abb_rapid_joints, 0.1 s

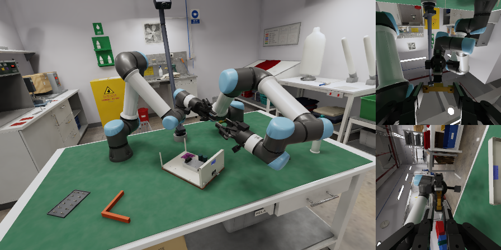R joints 56 20 121 214 125 -80, 402 84 1057, 91 33 -25, -23 -8 -97, 18. L joints 9 49 61 3 62 -8, 474 108 1036, -91 -33 26, 34 -94 0, 56. Camera 1167 -251 1360, -89 24 -38, 29 95 -8
T_ROB_R: MoveAbsJ [56.1,19.5,121.3,213.6,124.5,-79.8], vmax, fine, tool0;
T_ROB_R: g_MoveTo 18.1;
T_ROB_L: MoveAbsJ [8.7,49.0,60.8,3.0,62.3,-8.2], vmax, fine, tool0;
T_ROB_L: g_MoveTo 55.7;

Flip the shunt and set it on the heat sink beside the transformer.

T_ROB_R: MoveAbsJ [55.5,20.1,120.9,213.8,124.0,-80.0], vmax, fine, tool0;
T_ROB_L: g_MoveTo 45.9;
